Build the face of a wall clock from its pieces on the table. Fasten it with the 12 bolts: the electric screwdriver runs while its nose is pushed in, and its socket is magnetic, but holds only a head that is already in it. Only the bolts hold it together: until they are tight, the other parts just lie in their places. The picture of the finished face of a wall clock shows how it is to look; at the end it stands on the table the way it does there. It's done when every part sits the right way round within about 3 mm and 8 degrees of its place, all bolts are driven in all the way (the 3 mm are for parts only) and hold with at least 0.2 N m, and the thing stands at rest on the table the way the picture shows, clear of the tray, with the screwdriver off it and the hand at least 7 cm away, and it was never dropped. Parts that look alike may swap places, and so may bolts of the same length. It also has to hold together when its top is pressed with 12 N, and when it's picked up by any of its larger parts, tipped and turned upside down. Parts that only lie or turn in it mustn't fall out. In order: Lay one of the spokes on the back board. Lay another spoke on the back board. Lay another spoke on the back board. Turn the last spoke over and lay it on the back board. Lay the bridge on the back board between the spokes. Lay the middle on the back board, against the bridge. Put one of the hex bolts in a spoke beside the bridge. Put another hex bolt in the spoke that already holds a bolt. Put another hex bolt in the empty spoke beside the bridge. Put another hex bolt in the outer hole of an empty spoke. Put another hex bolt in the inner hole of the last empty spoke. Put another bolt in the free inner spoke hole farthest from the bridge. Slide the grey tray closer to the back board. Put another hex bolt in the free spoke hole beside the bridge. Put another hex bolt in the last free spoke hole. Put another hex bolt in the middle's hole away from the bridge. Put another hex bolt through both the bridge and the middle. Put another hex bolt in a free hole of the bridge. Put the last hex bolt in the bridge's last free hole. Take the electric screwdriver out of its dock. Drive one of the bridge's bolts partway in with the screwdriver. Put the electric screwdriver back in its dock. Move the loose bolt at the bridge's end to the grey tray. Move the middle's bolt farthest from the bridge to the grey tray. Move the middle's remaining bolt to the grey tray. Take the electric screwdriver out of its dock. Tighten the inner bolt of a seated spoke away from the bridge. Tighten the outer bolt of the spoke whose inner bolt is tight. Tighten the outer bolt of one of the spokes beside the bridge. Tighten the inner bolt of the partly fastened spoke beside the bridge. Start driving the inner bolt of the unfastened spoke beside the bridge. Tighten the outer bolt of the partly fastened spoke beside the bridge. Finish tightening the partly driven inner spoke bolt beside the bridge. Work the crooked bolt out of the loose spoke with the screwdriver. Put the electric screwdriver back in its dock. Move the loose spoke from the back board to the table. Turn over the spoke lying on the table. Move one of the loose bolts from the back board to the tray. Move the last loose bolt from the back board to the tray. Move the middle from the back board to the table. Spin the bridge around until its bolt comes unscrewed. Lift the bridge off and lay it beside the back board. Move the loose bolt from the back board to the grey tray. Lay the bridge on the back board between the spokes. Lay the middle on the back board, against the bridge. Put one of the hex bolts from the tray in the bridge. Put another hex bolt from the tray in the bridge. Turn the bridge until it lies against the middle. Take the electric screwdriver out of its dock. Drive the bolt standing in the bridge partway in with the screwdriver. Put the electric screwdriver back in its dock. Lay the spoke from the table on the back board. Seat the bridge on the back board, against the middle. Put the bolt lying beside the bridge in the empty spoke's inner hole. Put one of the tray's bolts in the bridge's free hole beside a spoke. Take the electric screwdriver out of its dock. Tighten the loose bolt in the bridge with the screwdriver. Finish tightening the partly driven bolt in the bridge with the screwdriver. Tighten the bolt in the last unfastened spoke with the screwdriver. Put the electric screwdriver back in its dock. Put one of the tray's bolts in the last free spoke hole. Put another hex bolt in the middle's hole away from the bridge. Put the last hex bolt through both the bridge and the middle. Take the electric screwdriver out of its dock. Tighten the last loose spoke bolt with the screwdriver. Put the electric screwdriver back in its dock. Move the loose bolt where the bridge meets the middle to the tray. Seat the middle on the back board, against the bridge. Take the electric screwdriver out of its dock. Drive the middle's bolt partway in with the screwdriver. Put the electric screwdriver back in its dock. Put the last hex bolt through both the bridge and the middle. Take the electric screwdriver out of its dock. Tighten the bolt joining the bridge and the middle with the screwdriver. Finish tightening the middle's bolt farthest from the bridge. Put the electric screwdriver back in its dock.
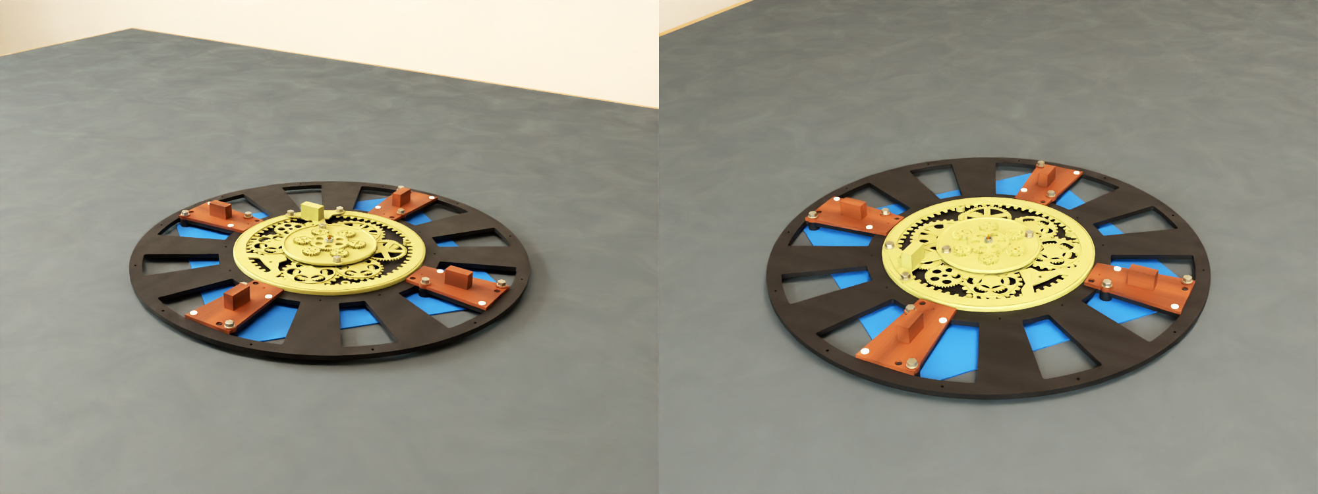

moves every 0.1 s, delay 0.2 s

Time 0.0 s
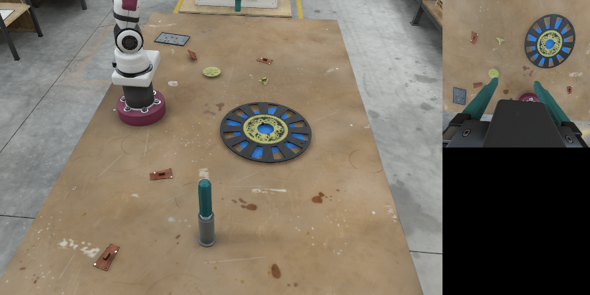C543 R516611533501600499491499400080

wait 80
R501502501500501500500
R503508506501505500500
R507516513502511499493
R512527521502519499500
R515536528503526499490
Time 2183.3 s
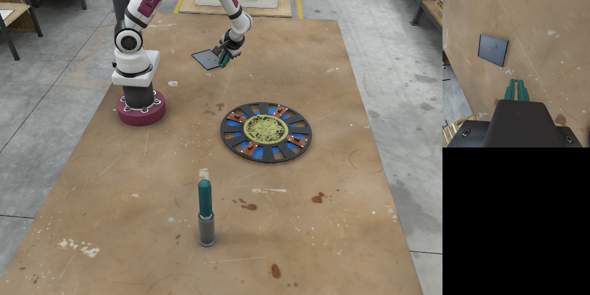C543 R504678554476585547553552433006

R511495471504534515500
R512495470506534515500
R513496469506534515500
R514497468507534515500
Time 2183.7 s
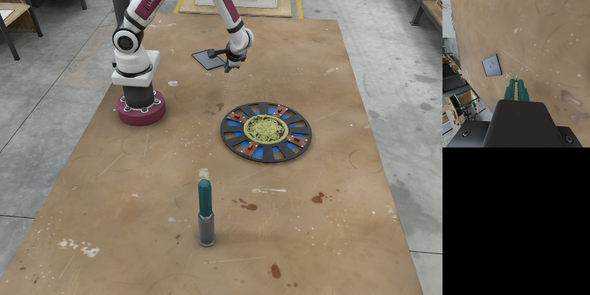C543 R508676542486578561503562422006

R515499467508534515500
R514500466509534514500
R514501465509534514500
R515502464510534513500
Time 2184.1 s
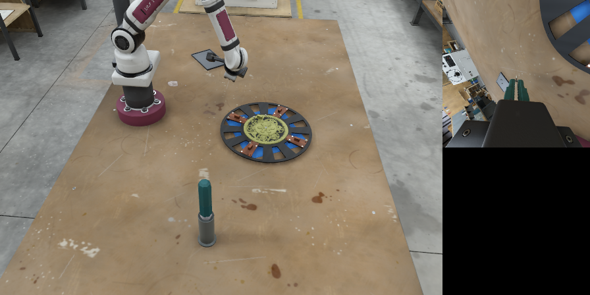C543 R514675529503569573453565441006

R515503462511534513500
R514504460512534512500
R514504459512534511500
R514504456513535511500
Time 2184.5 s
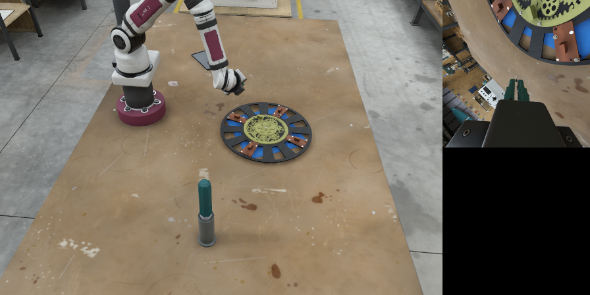C543 R519675514527560575421559481006

R512505454514534510500
R511505453515534509500
R509506452515535508500
R507507450515535507500
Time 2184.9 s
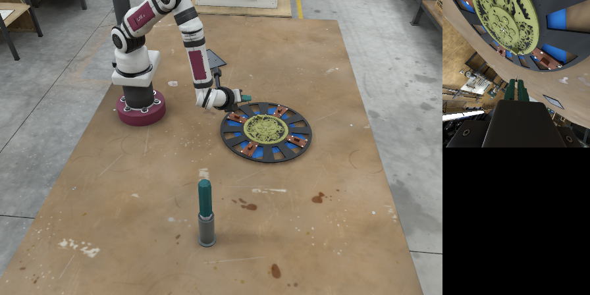C543 R524677498550553569416547526006

R505508448516535506500
R502509447516534505500
R499511446516534504500
R496511446516534502500
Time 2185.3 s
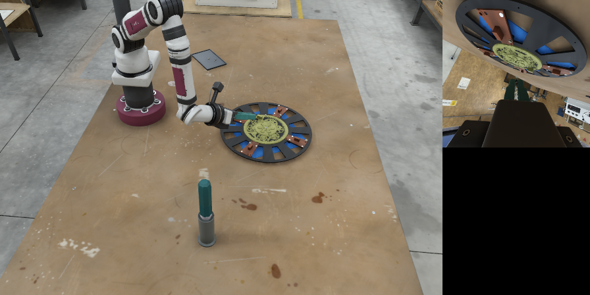C543 R527680476577545546440524577006

R494512451515530501500
R495514463511523500500
R497516477507514500500
R499514490503507500500
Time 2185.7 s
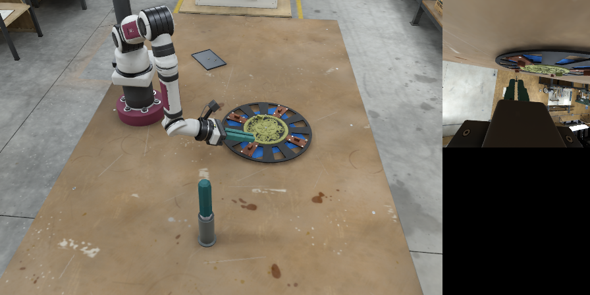C543 R526684455590540519478502598006

R500510497
R500505500
hold
R500501500
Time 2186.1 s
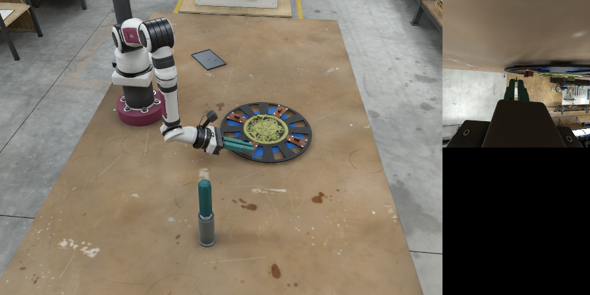C543 R526689452591539512487498599006

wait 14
R500501500
R499504499501501499500
R499506498502502498500
R499505498
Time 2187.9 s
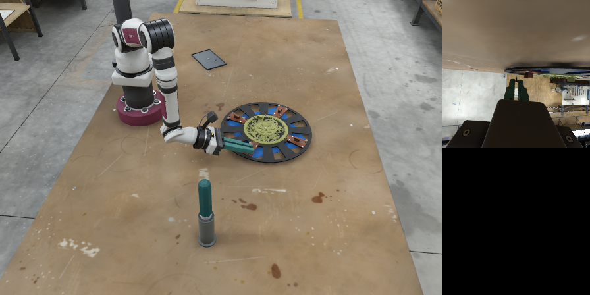C543 R526690452591539512487498599006

R500502500
hold
hold
hold
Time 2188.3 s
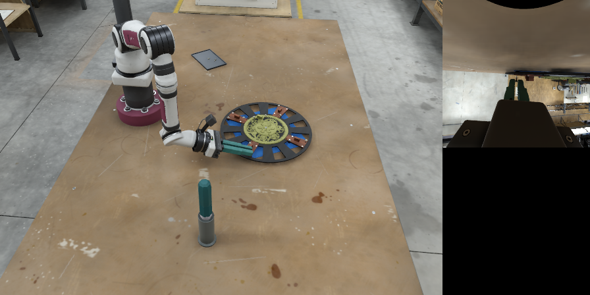C543 R525691451592537512489496599006

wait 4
R500500500498499500500
R500500500496498500500
R500500500497498500500
hold
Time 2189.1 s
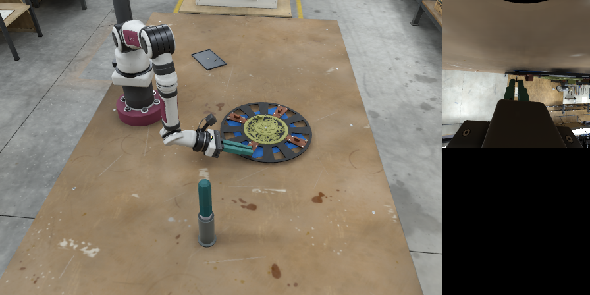C543 R525691451592537512488498599006

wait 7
R500501500
R500503500
R500504500
R500503500
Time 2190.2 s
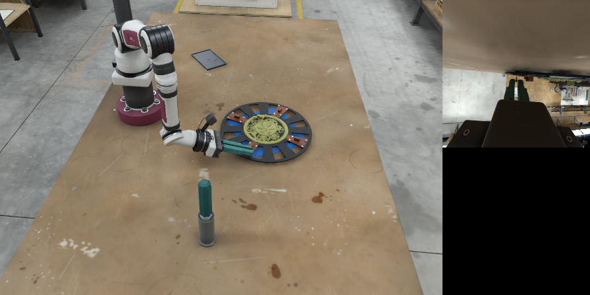C543 R525692451592537512487500599006

R500503500
R500503500
hold
R500501499
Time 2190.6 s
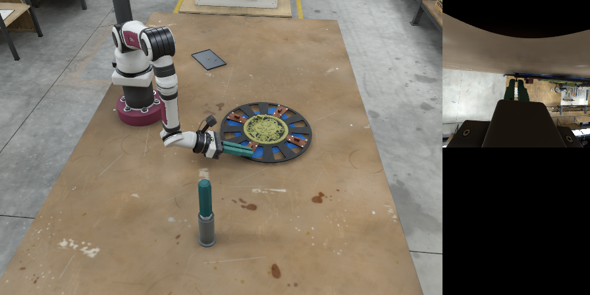C543 R526693451592537512487500599006

hold
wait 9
R500501499500500501509
hold
hold
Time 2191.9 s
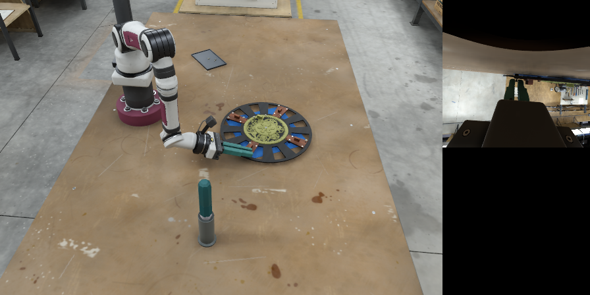C543 R525693451592537513487500599006

hold
R500500500499500500514
R500500501500500500504
R500500500500500500497
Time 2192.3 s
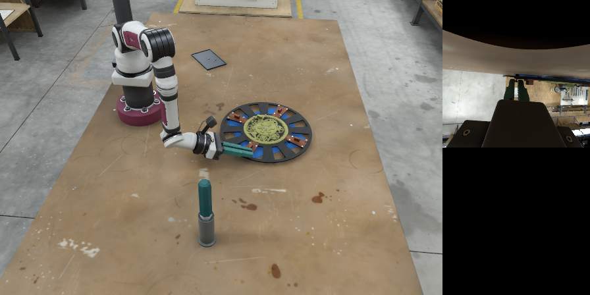C543 R526693451592538513487500599007

R500500500500500500497
hold
hold
R500499500500500500497
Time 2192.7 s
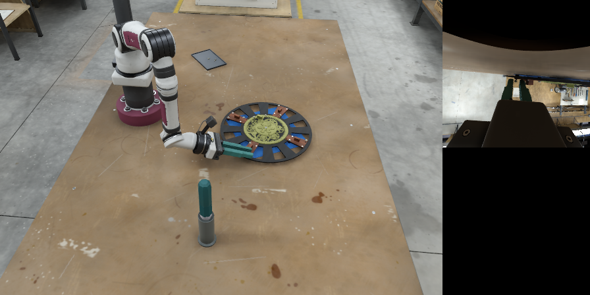C543 R525694451592538512487500599017

R500498500
R500496500
R500493500
R500491500
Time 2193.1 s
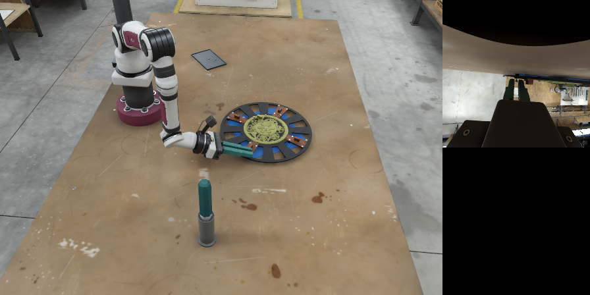C543 R525693451592538512487500599008

R500494500
R500498500500500500505
hold
hold
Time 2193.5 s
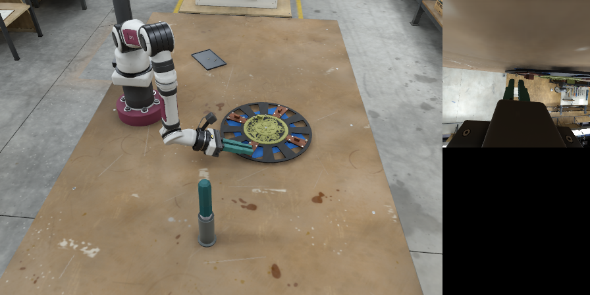C543 R525690451592538512487500599008

R500500500500500500497
hold
hold
hold
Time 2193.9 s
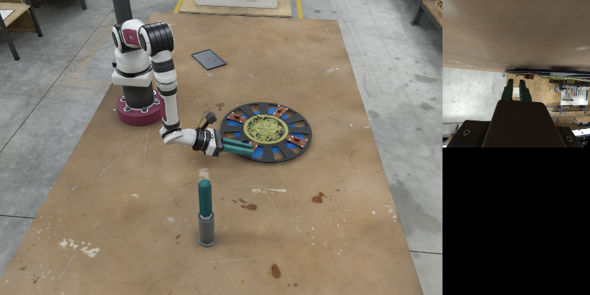C543 R525690451592538512487500599011

hold
hold
hold
R500500500500500500505
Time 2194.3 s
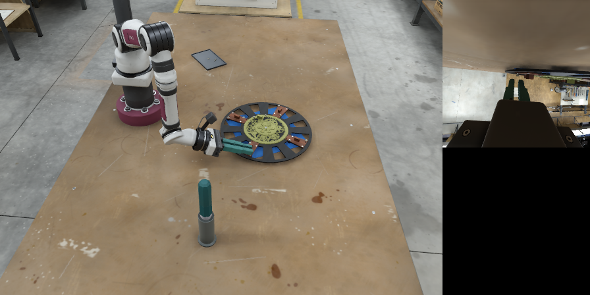C543 R525690451592538512487500599008

hold
hold
R500500500500500500497
hold
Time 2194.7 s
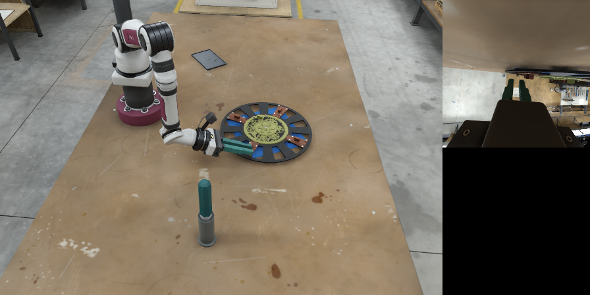C543 R525690451592538512487500599013

hold
R500500500500500500496
hold
R500500500500500500504
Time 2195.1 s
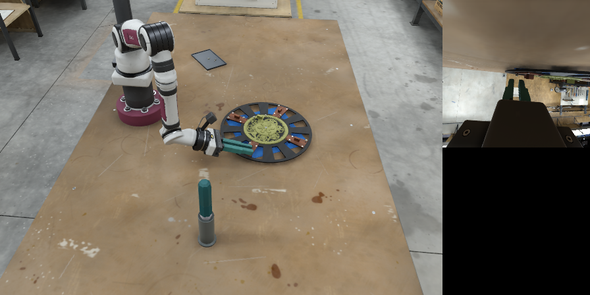C543 R525690451592538512487500599010

hold
hold
hold
hold
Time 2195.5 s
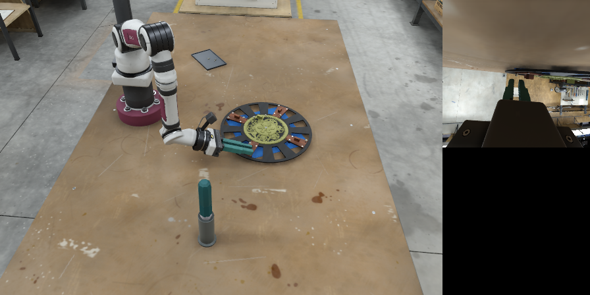C543 R525690451592538512487500599010

hold
hold
hold
hold
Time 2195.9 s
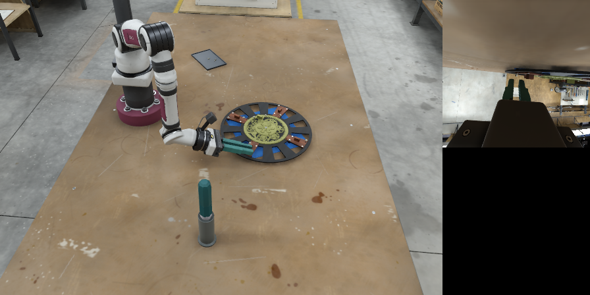C543 R525690451592538512487500599010

hold
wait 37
R500498501500499500500
R501494503499498500500
R502491512496493500500
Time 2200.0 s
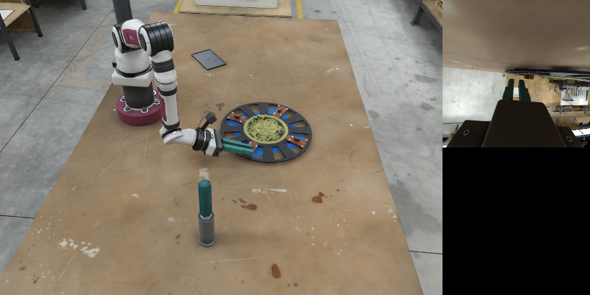C543 R525690451592538512487500599010

R504490527492485500500
R505492541488477500500
R506496550485471498500
R503499553484467496500
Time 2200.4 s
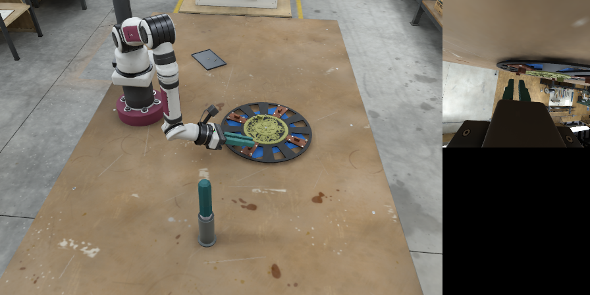C543 R526687459589539523472508596010

R500500554484466495500
R497501554484466495500
R495501554484466493500
R493501553484466492500
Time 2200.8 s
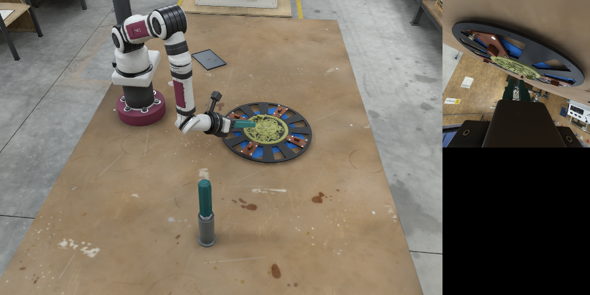C543 R527686480574544551435531569010

R492501552485466491500
R490500549486466490500
R489500546487466490500
R488500545487466489500
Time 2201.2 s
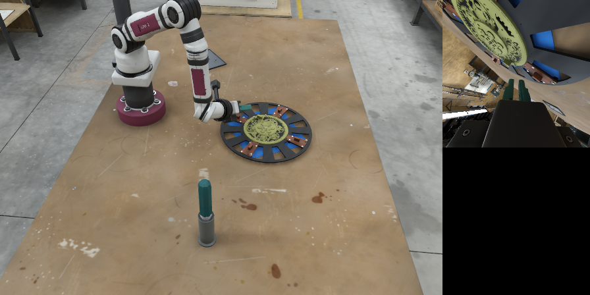C543 R524687501551550570417551524010

R487500544488466488500
R485500543489467487500
R484500541490467486500
R484501540490466486500
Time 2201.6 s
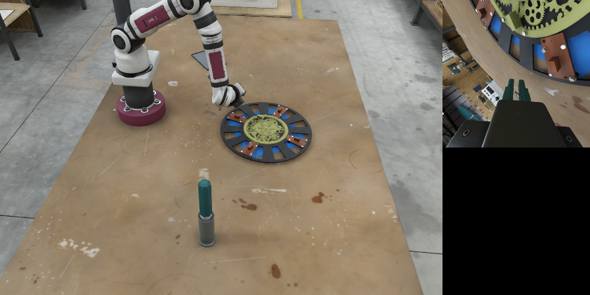C543 R519687519523558578427564475010

R484502538491466486500
R484502537492466486500
R484500535493466485500
R485500533494467485500
